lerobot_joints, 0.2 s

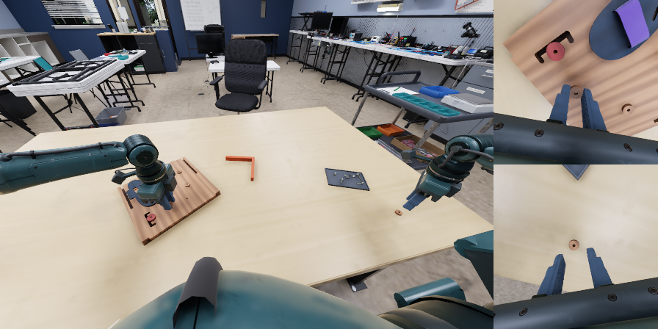R joints 82 101 -94 96 -90 77 -35, 303 -583 61, 0 0 -100, 50 -86 0, 34. L joints 91 38 -105 99 89 -76 136, 466 160 51, 1 0 -100, 97 -25 1, 19. Torso joints 316. Base. Head -12 42. Camera 111 -18 491, 73 -16 -67, -21 -98 0
{"right_j1.pos": 81.6, "right_j2.pos": 100.7, "right_j3.pos": -94.4, "right_j4.pos": 95.6, "right_j5.pos": -89.5, "right_j6.pos": 77.3, "right_j7.pos": -35.2, "right_grip.pos": 31, "left_j1.pos": 91.4, "left_j2.pos": 38.0, "left_j3.pos": -105.1, "left_j4.pos": 98.9, "left_j5.pos": 88.8, "left_j6.pos": -75.7, "left_j7.pos": 136.2, "left_grip.pos": 17, "t1.pos": 316.3, "forward.pos": 0.0, "left.pos": 0.0, "turn_left.pos": 0.0, "pan.pos": -12.1, "tilt.pos": 41.8}

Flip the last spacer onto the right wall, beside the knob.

{"right_j1.pos": 80.9, "right_j2.pos": 100.3, "right_j3.pos": -95.2, "right_j4.pos": 95.0, "right_j5.pos": -89.5, "right_j6.pos": 75.9, "right_j7.pos": -35.6, "right_grip.pos": 31, "left_j1.pos": 91.5, "left_j2.pos": 38.0, "left_j3.pos": -105.1, "left_j4.pos": 98.9, "left_j5.pos": 88.8, "left_j6.pos": -75.7, "left_j7.pos": 136.2, "left_grip.pos": 0, "t1.pos": 316.3, "forward.pos": -0.1, "left.pos": 0.3, "turn_left.pos": 0.0, "pan.pos": -12.1, "tilt.pos": 41.8}
